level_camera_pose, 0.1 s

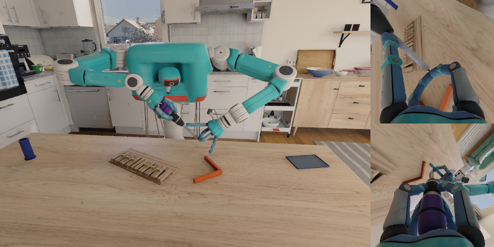R -66 319 831, 73 68 -10, 66 -73 -19, 29, tips 0 -21 123, 21 0 122, 0 22 122, -22 0 122. L 54 433 817, -78 61 10, 12 0 99, 0, tips 0 4 110, 86 0 116, 0 -7 111, -86 0 116. Base. Camera 535, -1 40 92, 100 2 0
R484580458573568490566427481029t500500500i500500500m500500500r500500500 L513608454422561510512500599000t500500500i500500500m500500500r500500500 B500500500

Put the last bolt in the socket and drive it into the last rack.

R481579458575565490561425475014t498518491i480510490m491468479r532509480 Lt500498498i504500497m500503498
